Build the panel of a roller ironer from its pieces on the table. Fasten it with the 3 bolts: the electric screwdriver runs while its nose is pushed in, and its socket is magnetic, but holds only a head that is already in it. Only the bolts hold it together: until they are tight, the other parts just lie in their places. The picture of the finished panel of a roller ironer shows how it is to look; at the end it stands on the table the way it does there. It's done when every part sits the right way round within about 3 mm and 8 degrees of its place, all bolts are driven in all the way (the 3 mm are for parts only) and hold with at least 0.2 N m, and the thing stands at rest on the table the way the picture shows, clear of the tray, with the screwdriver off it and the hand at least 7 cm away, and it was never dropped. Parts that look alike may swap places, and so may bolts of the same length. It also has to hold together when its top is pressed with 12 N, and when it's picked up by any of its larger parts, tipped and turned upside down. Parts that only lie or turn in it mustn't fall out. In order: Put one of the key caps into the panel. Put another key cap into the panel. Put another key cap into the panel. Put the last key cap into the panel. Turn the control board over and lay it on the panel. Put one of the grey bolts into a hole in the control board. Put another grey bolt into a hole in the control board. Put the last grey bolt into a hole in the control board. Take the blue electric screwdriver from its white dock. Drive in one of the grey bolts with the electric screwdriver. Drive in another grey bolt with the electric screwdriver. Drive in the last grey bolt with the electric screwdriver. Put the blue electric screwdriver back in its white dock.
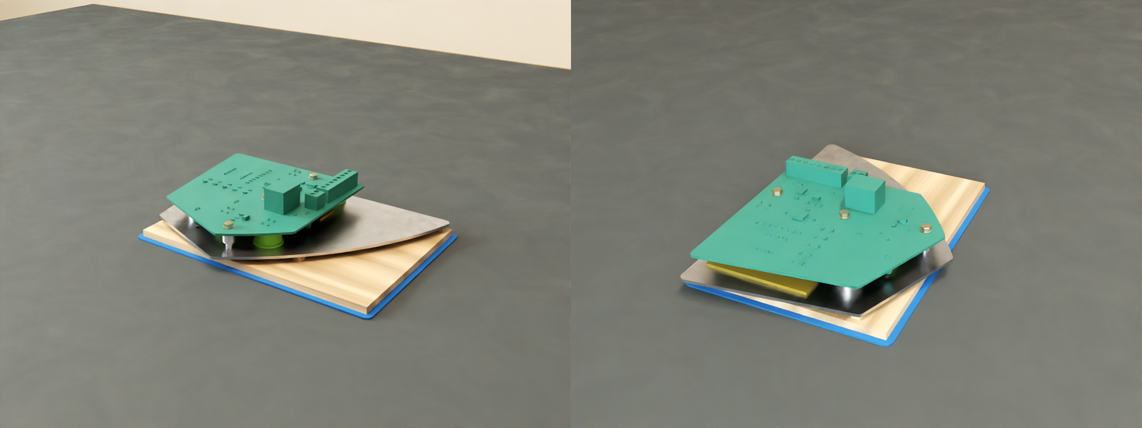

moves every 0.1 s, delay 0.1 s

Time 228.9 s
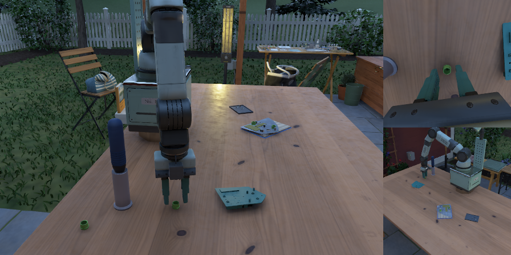C523 R496618411500600500599500515036e489485446

R499507500
hold
R500501500
R500501500500500500472
hold
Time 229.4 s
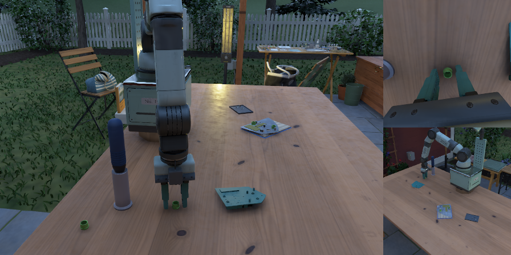C523 R496620411500600500599500515036e489487444

R500500500
hold
hold
hold
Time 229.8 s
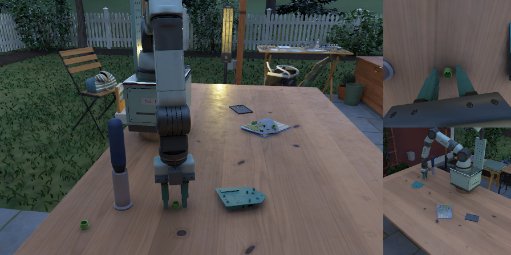C523 R496621411500600500599500515029e489487444

hold
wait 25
R500499500
R501494500
R501488501
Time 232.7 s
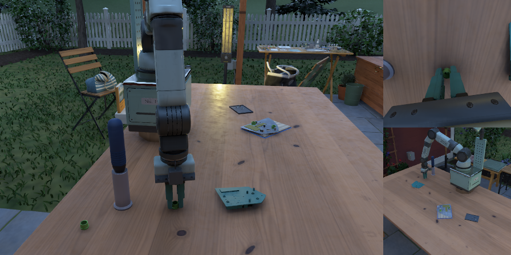C523 R496620411500600500599500515017e489487444

R503479502500499500500
R506474504500497500500
R516478511500493500500
R527486520501489500500
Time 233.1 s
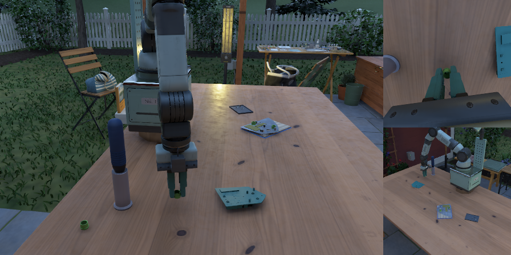C523 R498611412500600500598500518017e489481448

R538494526501486500500
R545498530500484500500
R547501531500484500500
R547501531500483500500
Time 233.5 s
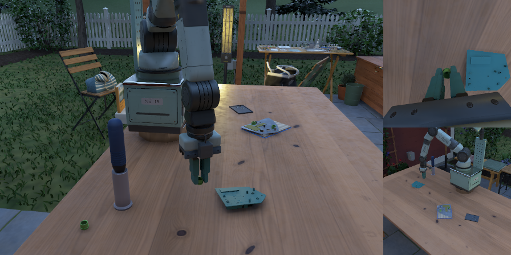C523 R514609424500600500593500538017e498476453

R546501532500483500500
R546500536500483500500
R544500537500483500500
R542499537500483500500
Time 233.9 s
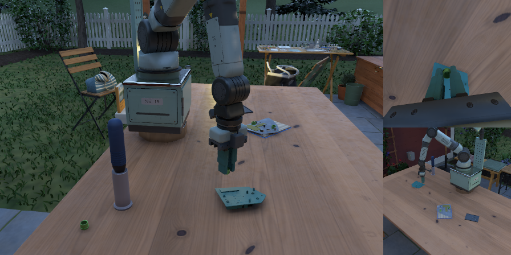C523 R533609438500600500581500559017e513475460

R542498536501484500500
R543496538501483500500
R541497538500483500500
R542498541500483500500e525499526
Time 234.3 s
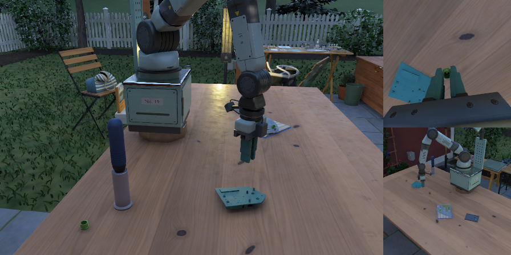C523 R550608453500600501564500577017e525474470

R538499543500484500500
R535499547500483499500
R529499548500483499500
R526498549500483500500
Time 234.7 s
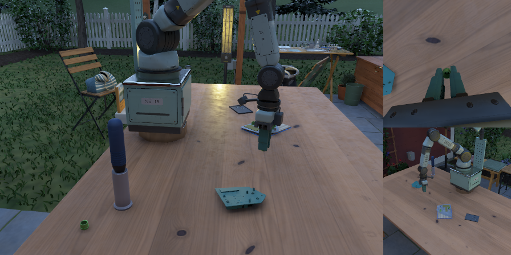C523 R565608472500600500544500590017e536474482

R526498549500483500500
R526499548500483500500
R524500550501483500500
R520500551500484500500
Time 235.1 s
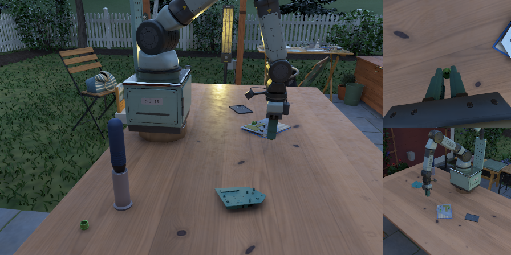C523 R575607492500600500520500598017e543473496

R514500554500484500500
R509500556500483500500
R508500558500483500500
R509501558500483500500
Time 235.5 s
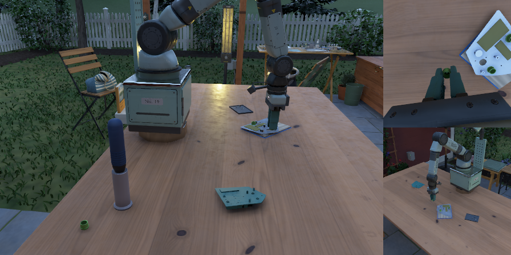C523 R581607515500600500496500600017e548474510

R508506549501486500500
R506511540501489500500
R503515526500493500500
R500516513500496500500
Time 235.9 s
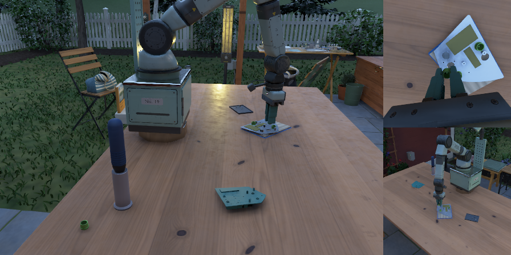C523 R583610534499600500478499597017e552476523

R500513503
R500509499
hold
hold
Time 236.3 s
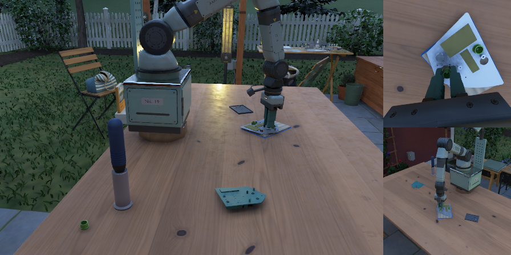C523 R583615536499600500476499597017e555481526

hold
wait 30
R500502500
R500503499
R500504499
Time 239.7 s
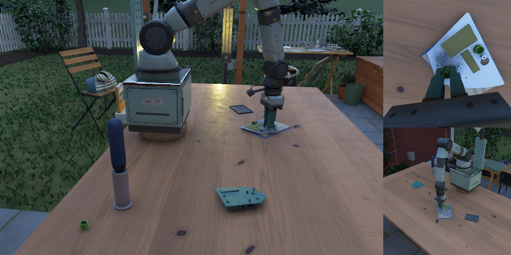C523 R583616535499600500476499597017e555481526

R500504499
R500505499
R500504500
R500503500
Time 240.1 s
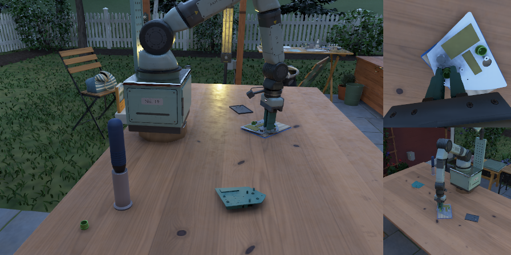C523 R583617535499600500476499597017e556482526

R501503501
hold
hold
hold
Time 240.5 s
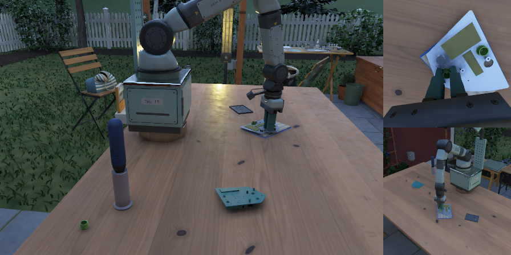C523 R584618535499600500476500597017e556483527

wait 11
R500500500500500500515
R500500500500500500508
hold
hold
hold
